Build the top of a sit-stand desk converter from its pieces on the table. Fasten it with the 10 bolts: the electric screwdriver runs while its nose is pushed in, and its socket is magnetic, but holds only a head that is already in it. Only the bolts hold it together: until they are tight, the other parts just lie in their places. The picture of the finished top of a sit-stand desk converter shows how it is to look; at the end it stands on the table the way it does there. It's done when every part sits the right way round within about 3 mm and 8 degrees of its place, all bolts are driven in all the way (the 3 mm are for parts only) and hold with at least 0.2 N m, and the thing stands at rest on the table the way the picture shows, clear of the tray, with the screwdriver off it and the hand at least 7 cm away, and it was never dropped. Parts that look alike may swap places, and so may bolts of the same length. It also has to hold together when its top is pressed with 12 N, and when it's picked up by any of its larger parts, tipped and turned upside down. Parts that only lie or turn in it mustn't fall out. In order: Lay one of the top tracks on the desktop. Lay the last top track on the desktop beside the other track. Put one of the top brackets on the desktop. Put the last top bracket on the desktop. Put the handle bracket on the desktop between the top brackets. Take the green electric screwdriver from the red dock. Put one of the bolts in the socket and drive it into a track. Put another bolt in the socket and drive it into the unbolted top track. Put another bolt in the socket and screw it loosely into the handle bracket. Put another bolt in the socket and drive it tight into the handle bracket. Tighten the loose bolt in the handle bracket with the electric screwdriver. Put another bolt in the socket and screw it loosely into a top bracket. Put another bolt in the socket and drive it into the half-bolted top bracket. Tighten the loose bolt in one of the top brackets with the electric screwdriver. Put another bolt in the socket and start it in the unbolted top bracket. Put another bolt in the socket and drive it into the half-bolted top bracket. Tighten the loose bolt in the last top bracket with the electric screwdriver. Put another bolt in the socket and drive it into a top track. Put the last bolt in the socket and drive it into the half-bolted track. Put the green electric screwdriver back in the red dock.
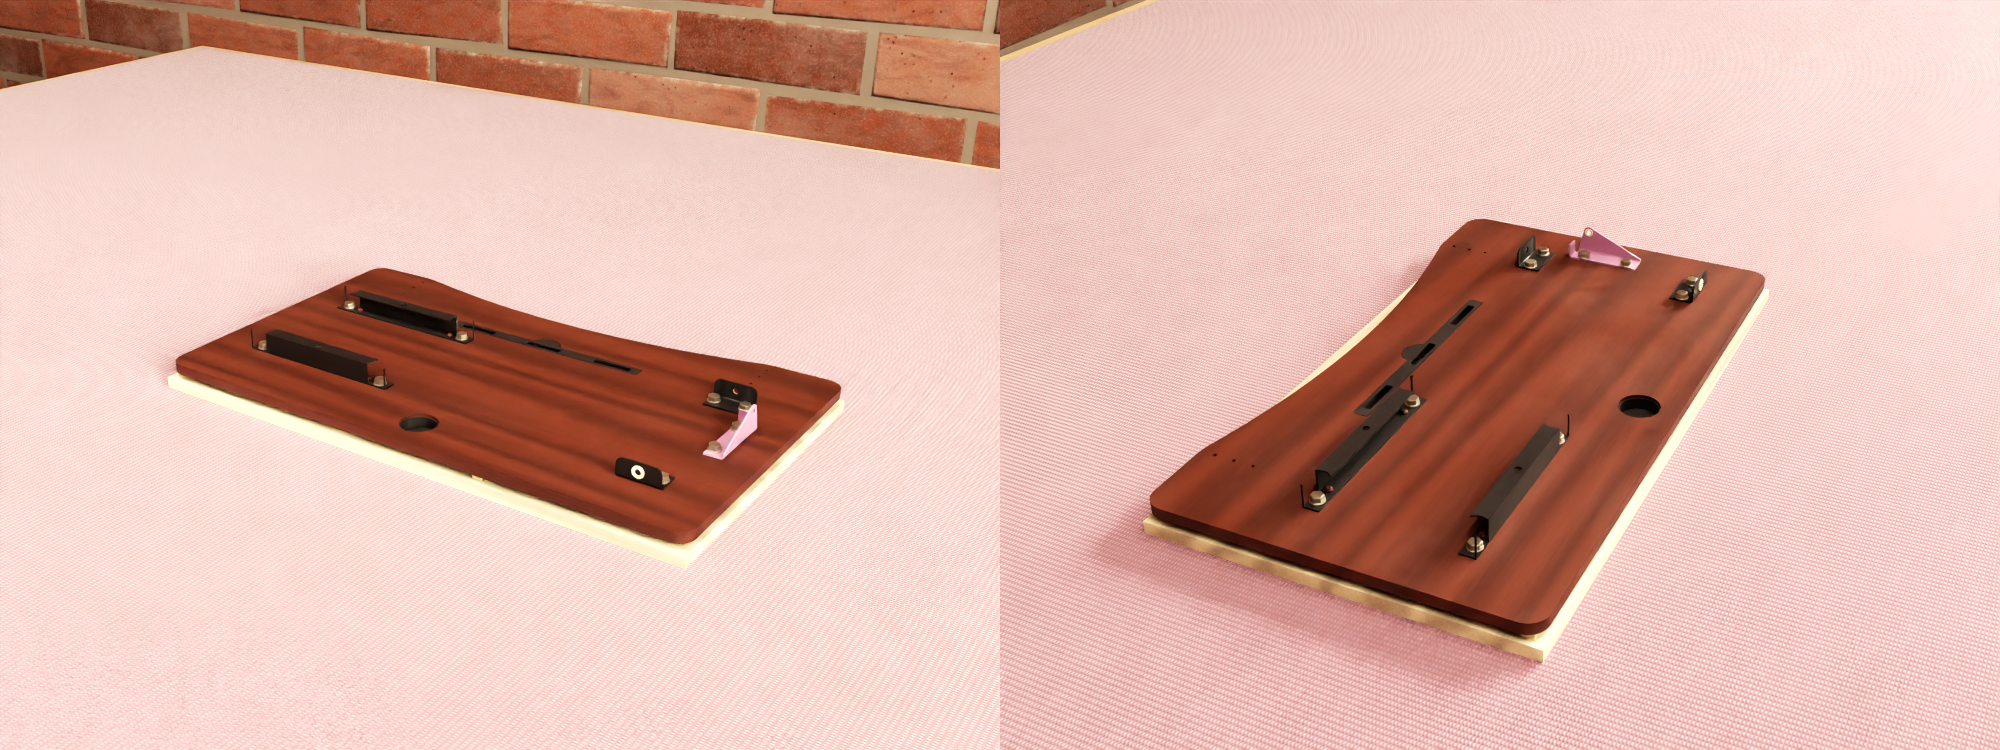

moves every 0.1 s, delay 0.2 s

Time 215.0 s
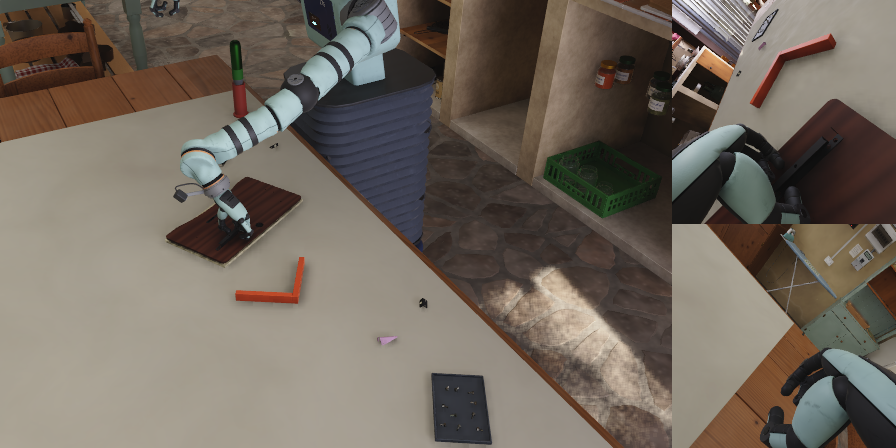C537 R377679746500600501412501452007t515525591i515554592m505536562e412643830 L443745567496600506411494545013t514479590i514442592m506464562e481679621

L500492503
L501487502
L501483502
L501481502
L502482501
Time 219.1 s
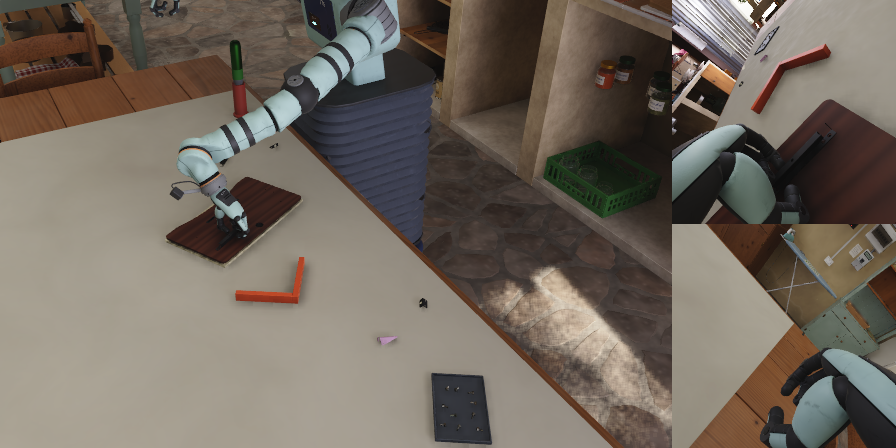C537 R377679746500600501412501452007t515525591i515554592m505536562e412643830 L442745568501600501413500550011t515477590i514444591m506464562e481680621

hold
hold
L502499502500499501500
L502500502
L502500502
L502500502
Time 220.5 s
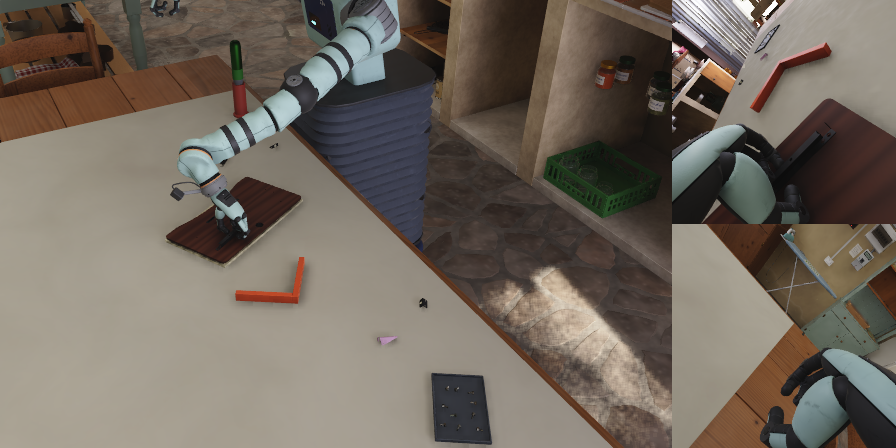C537 R377679746500600501412501452007t515525591i515554592m505536562e412643830 L442745568500600500413500549011t515477590i515444591m506464562e480680622

Lt500496500
L502499501t500497500i500504500
Li500504501
Lt500498500i500504501
L502500502t500498500i500504501
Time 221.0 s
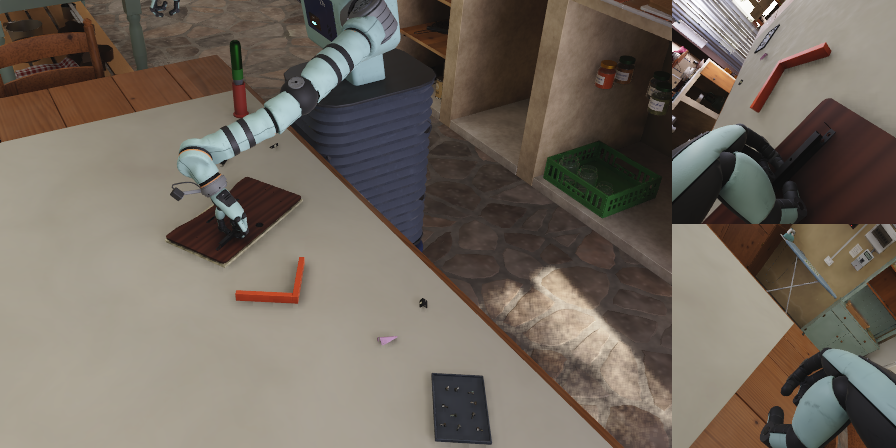C537 R377679746500600501412501452007t515525591i515554592m505536562e412643830 L442745568500600500413500549004t515473590i515449591m506464562e480681622

Lt500497500i501504500
Lt500496500i501504500
Lt500500499i500501500
Lt500499499i500501499m500500498
L502500501m500500497
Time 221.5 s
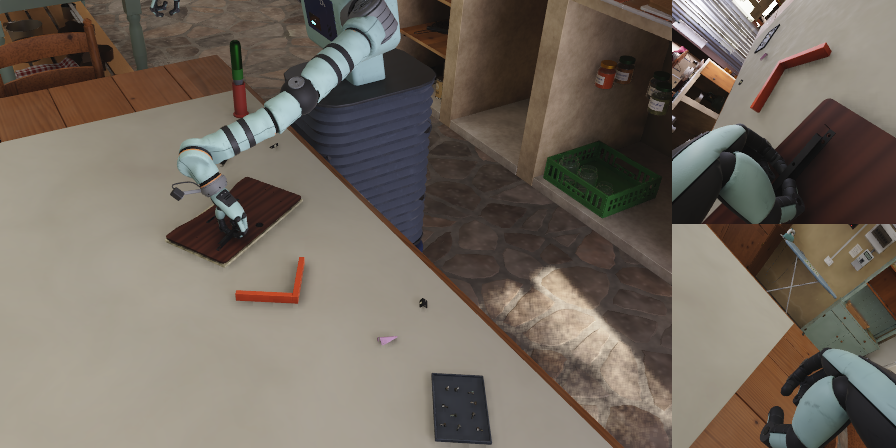C537 R377679746500600501412501452007t515525591i515554592m505536562e412643830 L442745568500600500413500549000t515471591i516454591m506464562e480681622

Lt500497499i500502500
Lm500500497
hold
Lm500500498
Lm500499498
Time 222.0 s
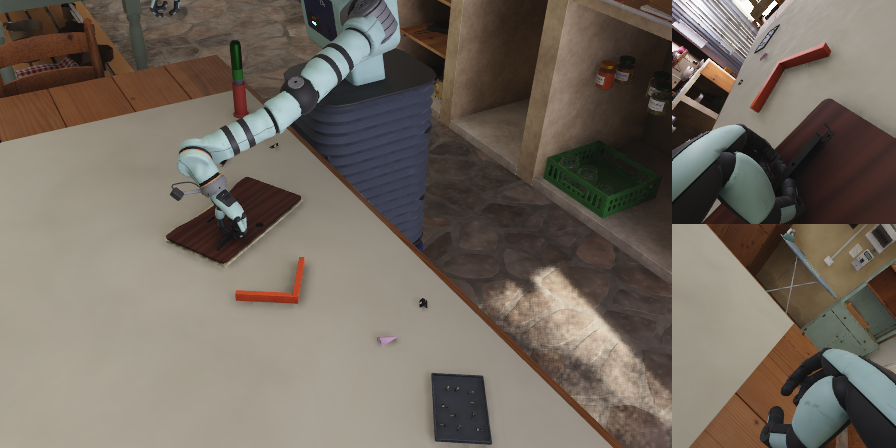C537 R377679746500600501412501452007t515525591i515554592m505536562e412643830 L441745568500600500413500549000t515471590i516454591m506464559e480681622

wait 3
L502498502
L502496502
L503496501
hold
hold
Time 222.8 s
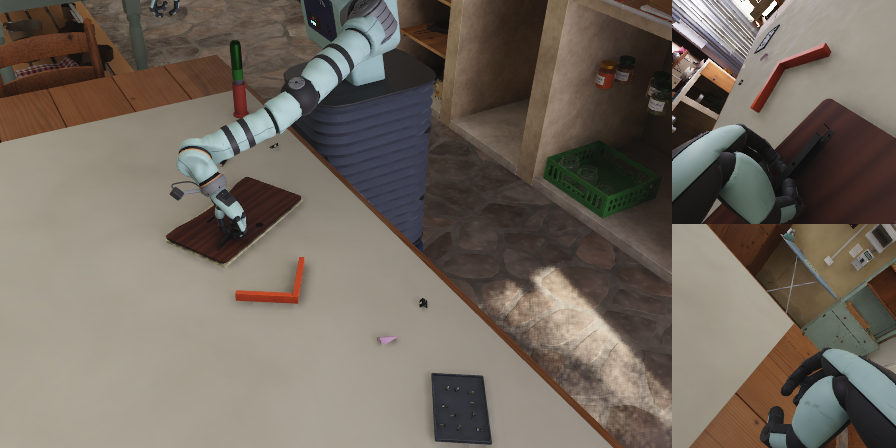C537 R377679746500600501412501452007t515525591i515554592m505536562e412643830 L441745568500600500413500549000t515471590i516454592m506463556e481681621

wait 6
Li501503499
hold
hold
hold
hold
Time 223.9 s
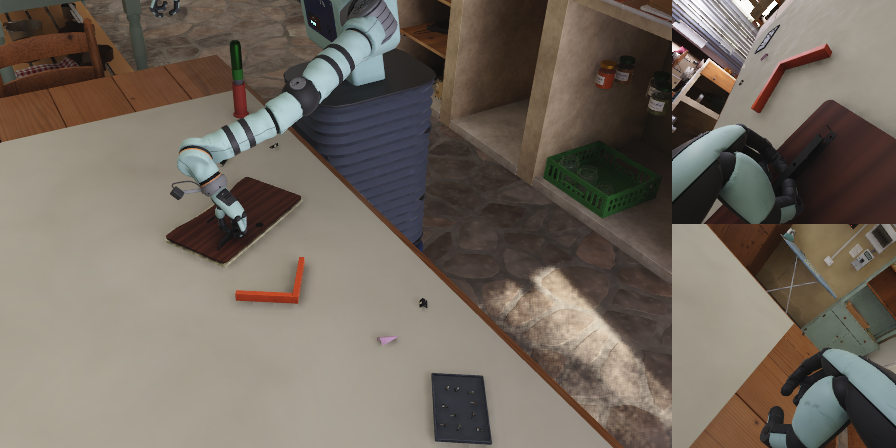C537 R377679746500600501412501452007t515525591i515554592m505536562e412643830 L442745568500600501413500549000t515471591i516455592m506463556e481681621

hold
Lt501497499
hold
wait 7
L502498501500501500500
L503498500499505502500
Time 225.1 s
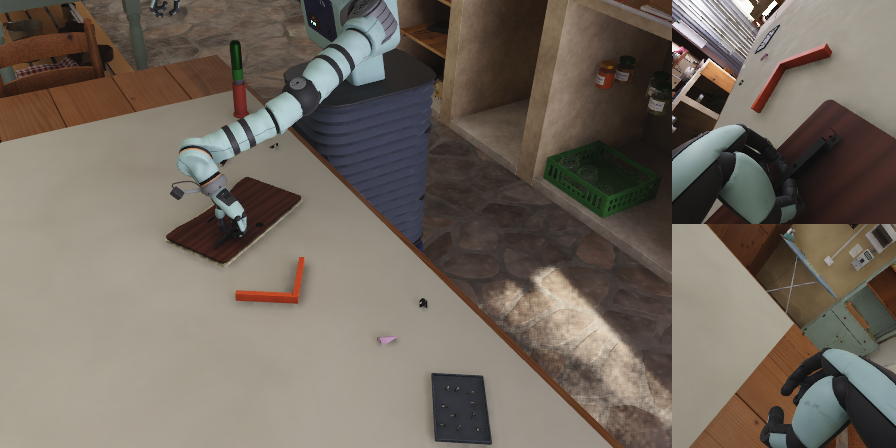C537 R377679746500600501412501452007t515525591i515554592m505536562e412643830 L442745568500600501413500549000t515471591i516455592m506463556e481681621

L506498499498510503500
L506497500499508502500i500502498
hold
L501498501
hold
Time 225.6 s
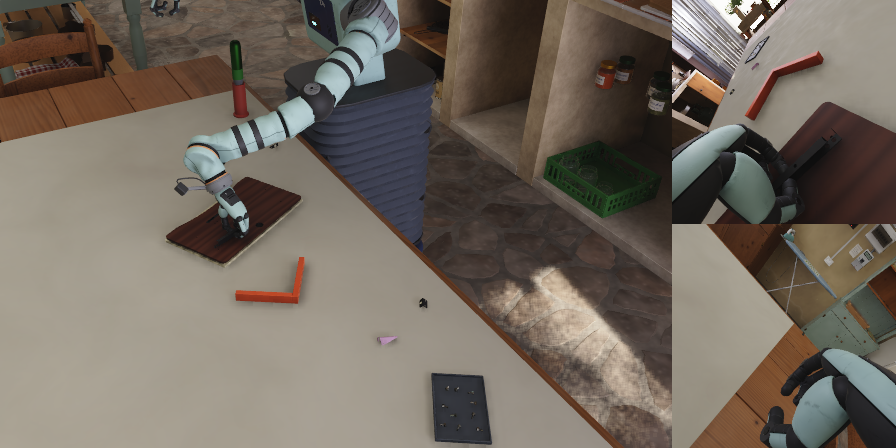C537 R377679746500600501412501452007t515525591i515554592m505536562e412643830 L443745567497600499418498558000t515471591i516455591m506463556e490682616

hold
hold
hold
hold
hold
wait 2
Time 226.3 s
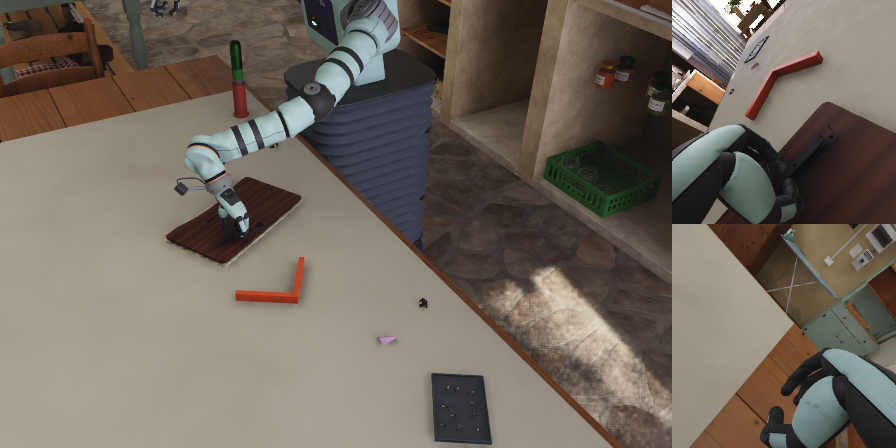C537 R377679746500600501412501452007t515525591i515554592m505536562e412643830 L443745568497600499418498558000t515470591i516455591m506463556e490682616

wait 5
Li500502500
hold
hold
Lt500497499
Li500503499
hold
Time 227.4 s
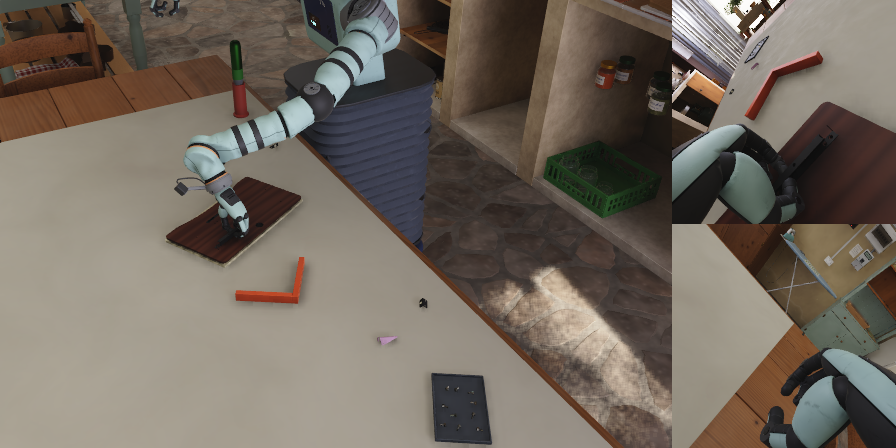C537 R377679746500600501412501452007t515525591i515554592m505536562e412643830 L443745568497600499418498558000t515470591i516455592m506463556e490682616

hold
hold
hold
Lt500497499
hold
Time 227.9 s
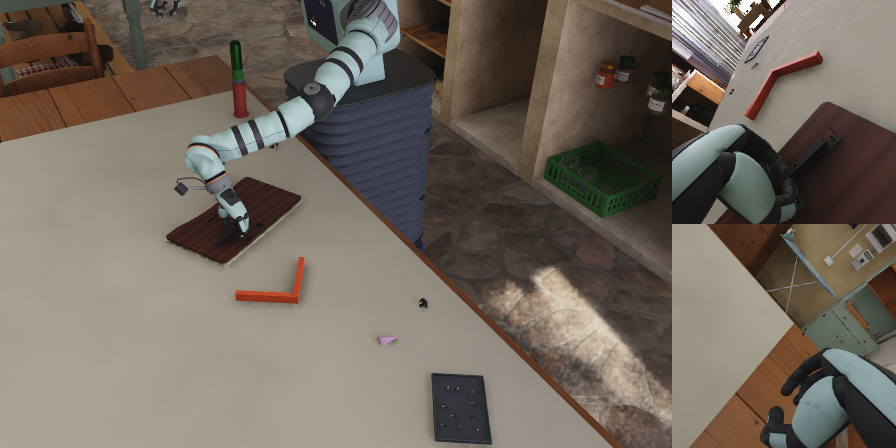C537 R377679746500600501412501452007t515525591i515554592m505536562e412643830 L443745568497600499418498558000t515470591i516456592m506463556e490682616

hold
hold
L502498500500499501500
L502499500501496501500
L502499500501496501500t500497499
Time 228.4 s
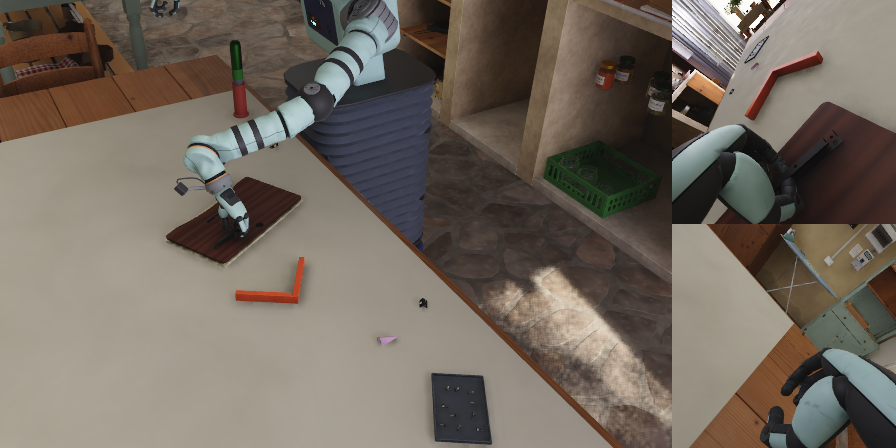C537 R377679746500600501412501452007t515525591i515554592m505536562e412643830 L443745567497600499418498558000t515469591i516456592m506463556e490682616

L502498501500498501500
L502498501
hold
hold
hold
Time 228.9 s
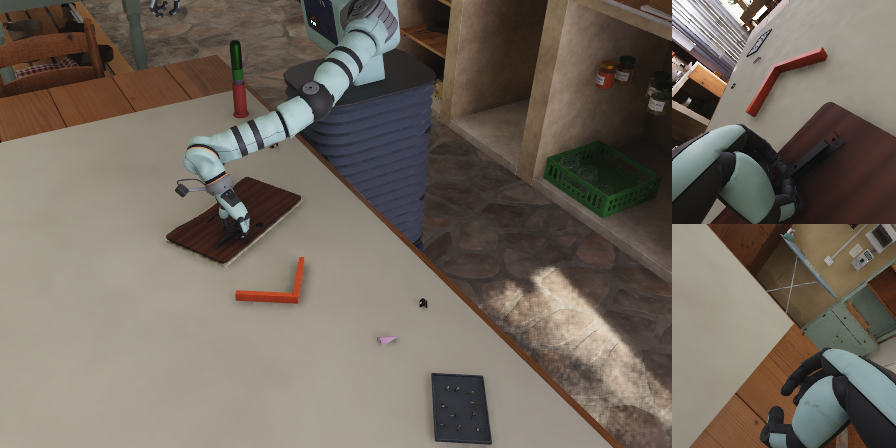C537 R377679746500600501412501452007t515525591i515554592m505536562e412643830 L443745567496600500416496554000t514469591i516456592m506463556e489682616

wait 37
L502498501498498499500
L502498501496495496500
L501498502494494494500
L500498502493494494500i501503498
L501498501495495496500
